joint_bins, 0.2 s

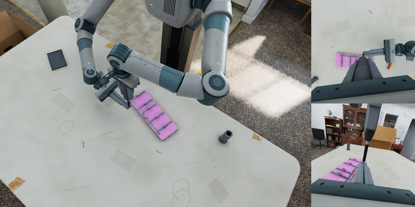R joints 41 24 -64 86 -58 38 -81, 572 117 112, 0 98 -19, 100 1 1, 2. L joints 83 32 -78 108 -93 100 -105, 571 129 246, 0 0 -100, 0 -100 0, 37. Torso joints 737. Base. Camera 890 502 1056, -39 -26 -88, -60 80 3

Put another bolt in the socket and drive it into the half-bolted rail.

116 121 142 118 141 138 107 0 127 128 128 128 127 128 128 1 128 128 128 128
